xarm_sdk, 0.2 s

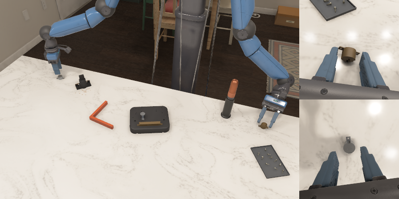R 348 -596 822, 0 0 -100, 87 50 0, 42. L 245 504 782, 79 -15 -59, -19 -98 0, 42. Base. Camera 1206 360 1674, -67 -31 -68, -42 91 0
right.set_servo_cartesian([347.8, -596.3, 821.9, 179.9, 0.0, 119.9])
right.set_gripper_position(381)
left.set_servo_cartesian([245.5, 503.5, 782.2, 179.7, -53.8, -10.5])
left.set_gripper_position(382)
base.move(0.0, 0.0, 0.0)

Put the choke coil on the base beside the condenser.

right.set_servo_cartesian([347.7, -596.4, 821.9, 179.9, 0.0, 119.9])
left.set_servo_cartesian([245.5, 503.2, 781.8, 179.7, -53.7, -10.5])
left.set_gripper_position(20)
base.move(0.0, -0.1, 0.0)
